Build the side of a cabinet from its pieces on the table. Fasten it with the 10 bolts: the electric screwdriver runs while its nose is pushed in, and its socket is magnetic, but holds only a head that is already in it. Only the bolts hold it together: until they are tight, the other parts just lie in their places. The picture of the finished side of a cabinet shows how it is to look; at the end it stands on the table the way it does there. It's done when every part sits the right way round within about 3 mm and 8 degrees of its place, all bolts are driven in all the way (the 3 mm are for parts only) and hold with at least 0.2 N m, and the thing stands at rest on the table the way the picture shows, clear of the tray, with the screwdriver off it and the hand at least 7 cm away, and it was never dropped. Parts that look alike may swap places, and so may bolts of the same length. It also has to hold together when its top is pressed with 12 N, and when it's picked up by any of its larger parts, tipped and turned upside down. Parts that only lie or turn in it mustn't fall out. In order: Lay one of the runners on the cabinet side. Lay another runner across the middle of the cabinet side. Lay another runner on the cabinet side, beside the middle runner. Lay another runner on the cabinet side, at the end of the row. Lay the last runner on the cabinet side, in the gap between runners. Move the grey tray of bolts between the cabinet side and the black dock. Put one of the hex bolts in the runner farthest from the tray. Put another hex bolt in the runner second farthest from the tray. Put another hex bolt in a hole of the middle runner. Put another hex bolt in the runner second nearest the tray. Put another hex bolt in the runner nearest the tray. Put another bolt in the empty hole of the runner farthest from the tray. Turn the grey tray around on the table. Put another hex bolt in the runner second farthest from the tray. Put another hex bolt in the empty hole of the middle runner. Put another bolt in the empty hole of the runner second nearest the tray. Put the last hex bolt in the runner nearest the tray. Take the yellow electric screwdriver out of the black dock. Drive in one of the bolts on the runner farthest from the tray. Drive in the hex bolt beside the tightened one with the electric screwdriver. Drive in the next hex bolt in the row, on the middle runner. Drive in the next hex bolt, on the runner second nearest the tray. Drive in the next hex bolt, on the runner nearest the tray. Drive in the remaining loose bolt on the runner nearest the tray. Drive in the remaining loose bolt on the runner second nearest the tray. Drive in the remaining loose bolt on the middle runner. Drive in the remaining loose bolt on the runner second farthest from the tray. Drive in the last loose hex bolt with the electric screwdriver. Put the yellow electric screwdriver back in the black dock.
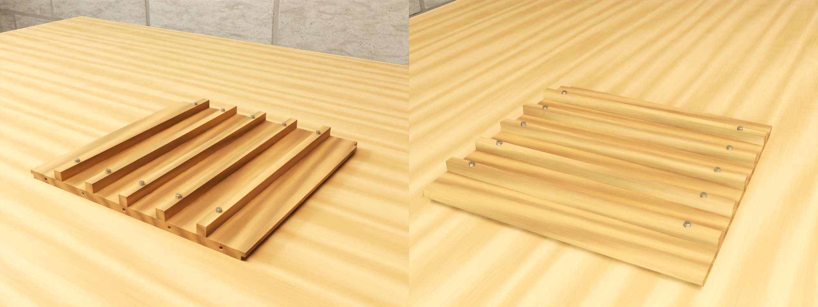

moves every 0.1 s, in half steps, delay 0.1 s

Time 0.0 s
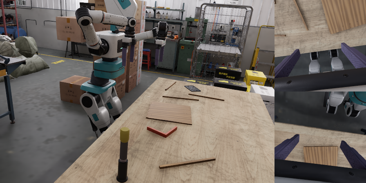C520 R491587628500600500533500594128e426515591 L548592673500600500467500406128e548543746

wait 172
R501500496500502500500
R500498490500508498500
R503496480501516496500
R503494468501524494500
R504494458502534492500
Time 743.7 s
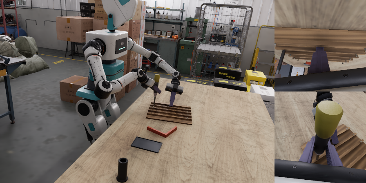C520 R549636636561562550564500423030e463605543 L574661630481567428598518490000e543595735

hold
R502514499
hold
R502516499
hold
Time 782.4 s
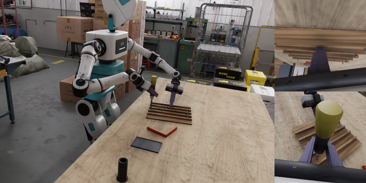C520 R540630604561561550564500423030e434601535 L574661630481567428598518490000e543595735

R512500484
R510502484
R507506485
R506510493
R503512497
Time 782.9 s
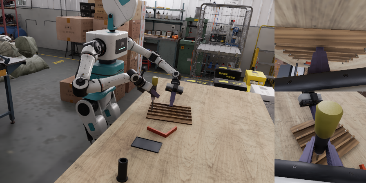C520 R542631600561561550564500423030e434600534 L574661630481567428598518490000e543595735

R502512500
hold
hold
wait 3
R500502498
hold
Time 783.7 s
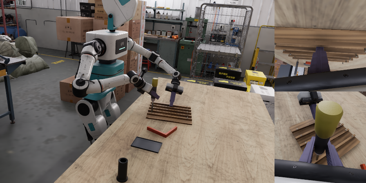C520 R542633600561561550564500423030e434601535 L574661630481567428598518490000e543595735

R502500499
hold
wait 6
R502502500
R501502502
hold
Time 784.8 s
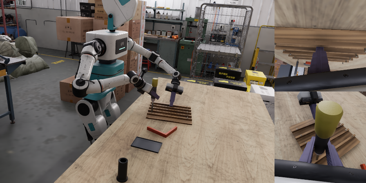C520 R542633600561561550564500423030e434601535 L574661630481567428598518490000e543595735

R502500500
hold
hold
hold
hold
hold
hold
hold
hold
hold
hold
hold
hold
R502500499
R503500497
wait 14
R502502500
R502504499
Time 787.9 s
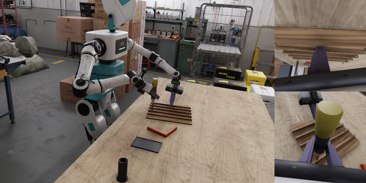C520 R542633600561561550564500423030e434601535 L574661630481567428598518490000e544595735

R502504499
R502504499
R502504500
R502504500
R502504499
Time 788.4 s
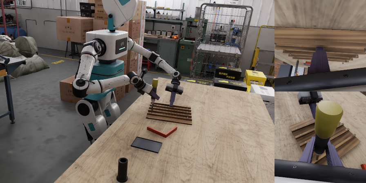C520 R542634600561562550564500423030e434601535 L574661630481567428598518490000e543595735

R502506500
hold
R502508500
hold
R502508499
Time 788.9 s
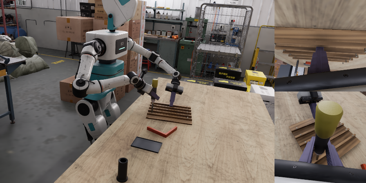C520 R542634600561562550564499423030e434602535 L574661630481567428598518490000e543595735

R502508499
R502510499
hold
hold
hold
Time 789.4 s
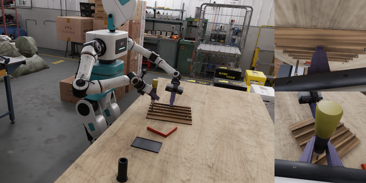C520 R542635600561562550564500423030e434602535 L574661630481567428598518490000e543595735

hold
hold
hold
hold
R504508501
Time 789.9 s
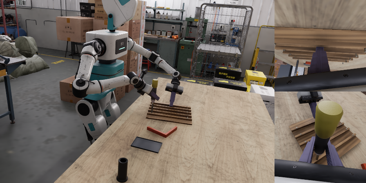C520 R542635600561562550564500423030e434602535 L574661630481567428598518490000e543595735

R504510501
R504512501
hold
hold
hold
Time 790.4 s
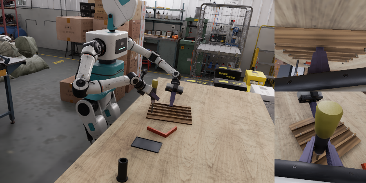C520 R542635600561562550564500423030e434602535 L574661630481567428598518490000e543595735

hold
hold
hold
R504510501
hold
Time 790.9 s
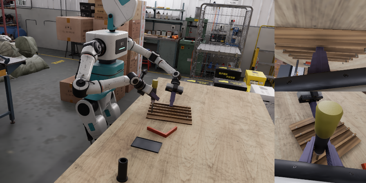C520 R542635600560562550564500423030e434602535 L574661630481567428598518490000e543595735

R504510501
R504512501
hold
hold
R504512501
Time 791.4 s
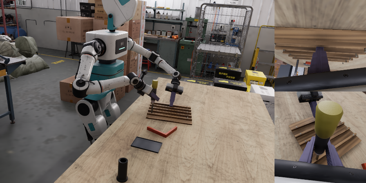C520 R542636600560562550564500423030e434602535 L574661630481567428598518490000e543595735

hold
hold
hold
hold
hold
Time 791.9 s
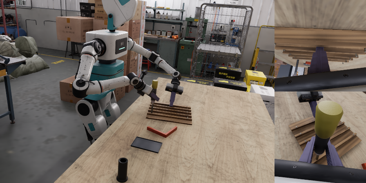C520 R542636600560562550564500423030e434602535 L574661630481567428598518490000e543595735

hold
R504512501
hold
hold
hold
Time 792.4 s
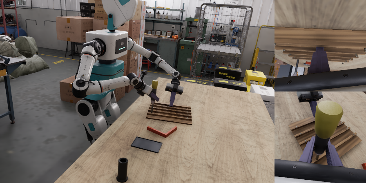C520 R542636600560562550564500423030e434602535 L574661630481567428598518490000e543595735

R504512501
hold
R504512501
R504512501
hold
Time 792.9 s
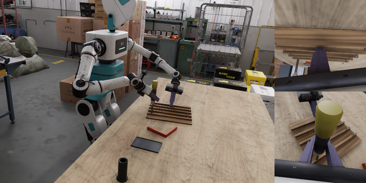C520 R542637600560562550564500423030e434602535 L574661630481567428598518490000e543595735

R504514501
hold
hold
hold
hold
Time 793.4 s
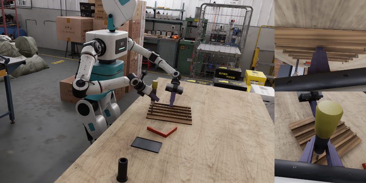C520 R542637600560562550564500423030e434602535 L574661630481567428598518490000e543595735

R504514499
hold
hold
hold
hold
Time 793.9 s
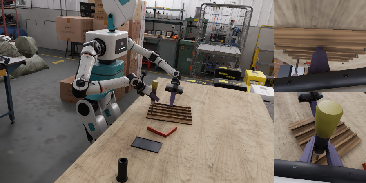C520 R542637600561562550564500423030e434602535 L574661630481567428598517490000e543595735

hold
hold
Re496514509
hold
hold
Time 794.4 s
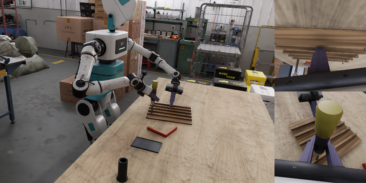C520 R542637600561562550564500423030e433603536 L574661630481567428598518490000e543595735

hold
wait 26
R504512501
R504508501
R504500501
R502492500
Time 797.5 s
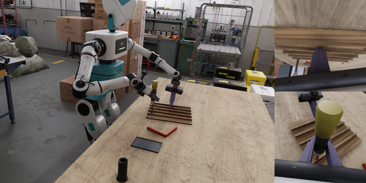C520 R542637600561562550564500423030e433604536 L574661630481567428598518490000e543595735

R504482499
R517468498
R532454493
R551452491
R568450489
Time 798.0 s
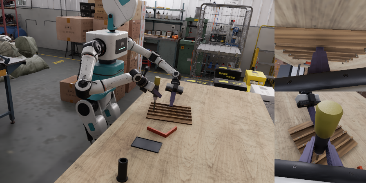C520 R547629599561562550564500423030e437603536 L574661630481567428598518490000e544595735

R581458488
R589468488500502498500
R597482488
R600494486
R596504485
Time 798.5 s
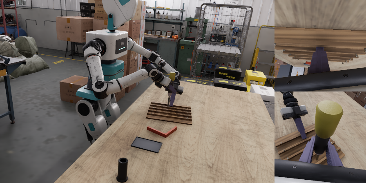C520 R570620597561561551564500423030e460604541 L574661630481567428598518490000e544595735

R590512484
R579524485500502498500
R569530485
R558534489
R549532493
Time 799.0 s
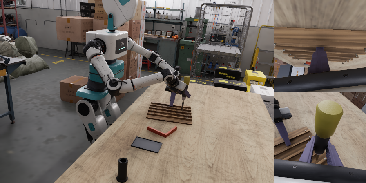C520 R592625594561561551564500423030e477602550 L574661630481567428598518490000e544595735

R538526494
R526518494
R513512495
hold
hold
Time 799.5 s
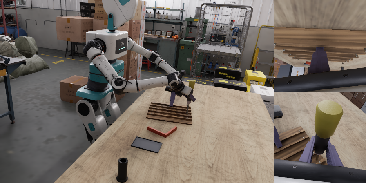C520 R599630593562560551563500423030e484602555 L574661630481567428598518490000e544595735

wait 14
R502500500
hold
hold
hold
hold
hold
hold
hold
hold
hold
hold
hold
R503500497
R504500491
R505500487
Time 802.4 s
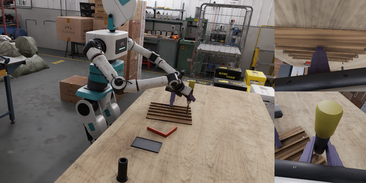C520 R599630592562560550563500423030e484602555 L574661630481567428598518490000e544595735

R506504483
R506506483
R504508491
R503512497
R502514499
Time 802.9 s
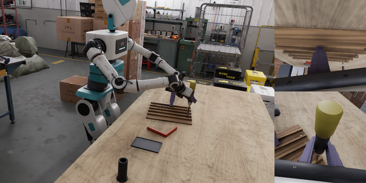C520 R600631589562560551563500423030e484601555 L574661630481567428598518490000e544595735

R502512499
hold
hold
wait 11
R500502500
R500504500
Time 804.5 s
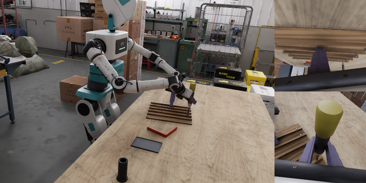C520 R600633589562560550563500423030e484601555 L574661630481567428598518490000e544595735

hold
R502504499
R502506499
R502506499
R502506500
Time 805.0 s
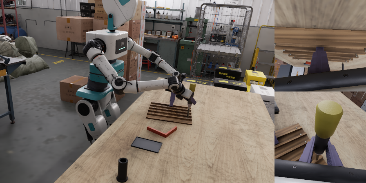C520 R600634589562561550563500423030e484602555 L574661630481567428598518490000e544595735

hold
hold
R502504499
hold
R502506500
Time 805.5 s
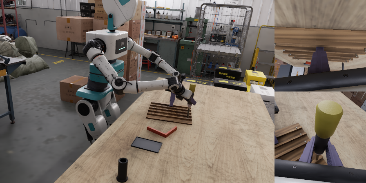C520 R600634589562560550563500423030e484602555 L574661630481567428598518490000e543595735

hold
R502508500
R502508499
hold
hold
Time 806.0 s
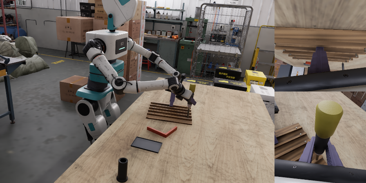C520 R600634589562560550563500423030e484602556 L574661630481567428598518490000e543595735

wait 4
R502508499
R502512499
R502514499
R502514500
R502514500
hold
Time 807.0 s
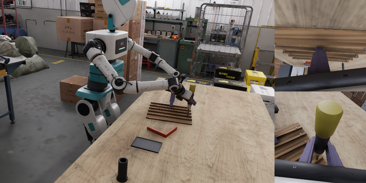C520 R600635589562560550563500423030e484602556 L574661630481567428598518490000e543595735

hold
L496532507
hold
R502514499
hold
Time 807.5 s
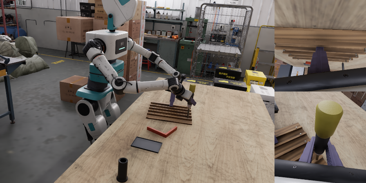C520 R600635589562560550563500423030e484602556 L574661630481567428598517490000e543595735

R502516499
hold
R502516499
R502516500
R502518500
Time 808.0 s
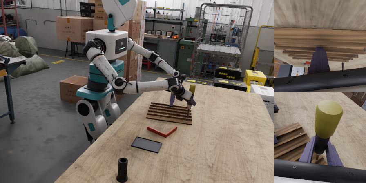C520 R600635589562560551563500423030e484602556 L574661630481567428598517490000e543595735

hold
hold
hold
hold
Re499494494
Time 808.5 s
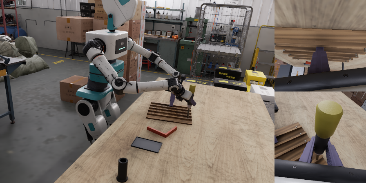C520 R600636589562560550563500423030e484602556 L574661630481567428598517490000e543595735

R502516499
R502516499
R502518499
hold
hold
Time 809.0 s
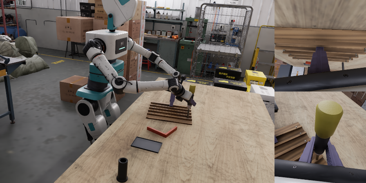C520 R600636589562560551563500423030e484601555 L574661630481567428598517490000e543595735

hold
R502518499
hold
R502518500
hold
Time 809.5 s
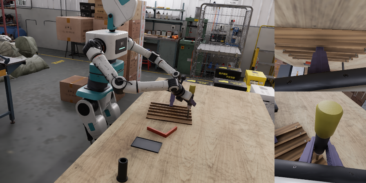C520 R600636589562560551563500423030e484601555 L574661630481567428598517490000e543595735

R502518499
R502518499
hold
R502520500
hold
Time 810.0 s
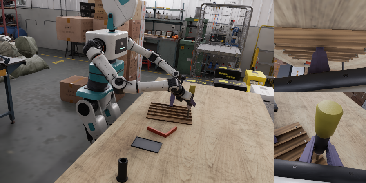C520 R600636589562560551563500423030e484601555 L574661630481567428598517490000e543595735

hold
hold
hold
hold
hold
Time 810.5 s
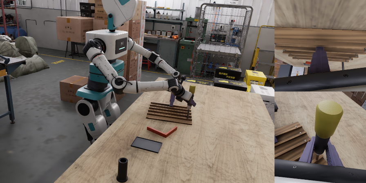C520 R600636589562561550563500423030e484601555 L574661630481567428598517490000e543595735

R502518499
hold
hold
R502518500
hold
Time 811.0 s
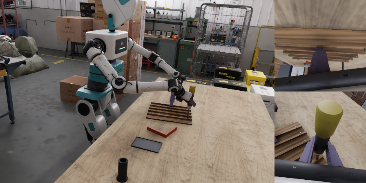C520 R600637589562560551563500423030e484601555 L574661630481567428598517490000e543595735

hold
R502518499e497486485
hold
hold
R502520499
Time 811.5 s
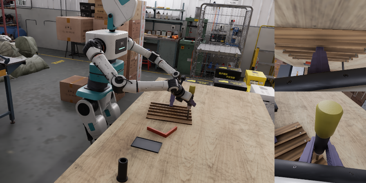C520 R600637589562560551563500423030e484599553 L574661630481567428598517490000e543595735

hold
hold
hold
L496534507
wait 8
R502514499
R502508499
R502498499
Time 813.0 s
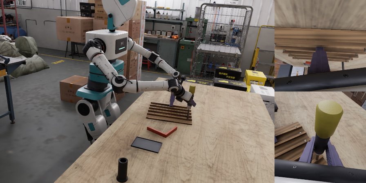C520 R600636589562560551563500423030e484599553 L574661630481567428598517490000e543595735

R502488499
R502482509
R503474521 L496532507
R505480542
R505486557
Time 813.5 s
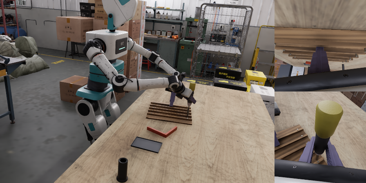C520 R600632593562561550563500423030e484598552 L574661630481567428598518490000e543595735

R503490556
R502494544
R503498523
R503500507
hold
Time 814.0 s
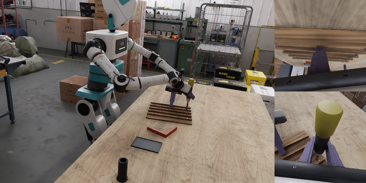C520 R601630604562561550563500423030e486598554 L574661630481567428598518490000e543595735

hold
hold
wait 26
R505500497
R508500492
R510502490
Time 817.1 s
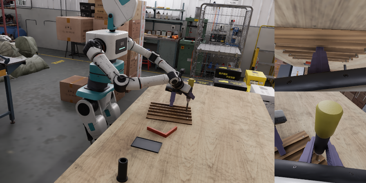C520 R601630604562561550563500423030e486598554 L574661630481567428598518490000e543595735

R510506490
R507508496
R505510497
R502512499
R502512500
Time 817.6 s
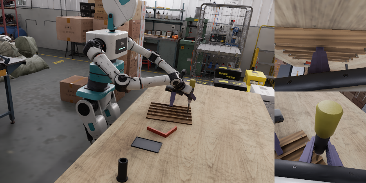C520 R603631602562561550563500423030e487598556 L574661630481567428598518490000e543595735

hold
hold
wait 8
R502502499
hold
hold
